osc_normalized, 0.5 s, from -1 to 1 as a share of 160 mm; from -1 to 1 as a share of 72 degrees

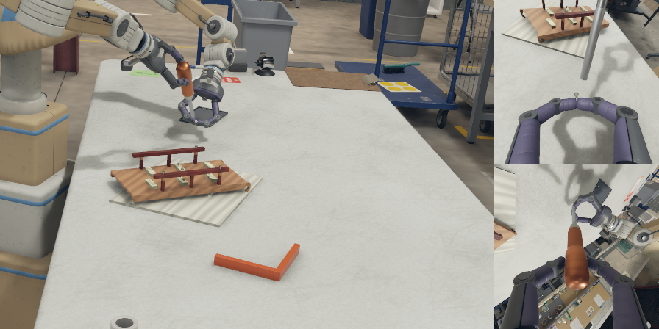R 424 24 226, 40 75 -52, -39 66 64, 29, tips 0 -24 145, 0 22 146. L 420 163 50, 0 -76 -65, -96 -18 21, 0, tips 0 7 128, 0 -6 129. Base. Camera 1027 -1787 739, -21 91 -36, 96 26 9

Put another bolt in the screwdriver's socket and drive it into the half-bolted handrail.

[0.000, 0.000, 0.000, 0.000, 0.000, 0.000, 0.77, 0.000, 0.000, 0.000, 0.000, 0.000, 0.000, -0.011, -0.081, 0.081, -0.004, 0.000, 0.000, 1.00, 0.000, 0.000, 0.000, 0.000, 0.000, 0.000, 0.000, 0.000, 0.000]
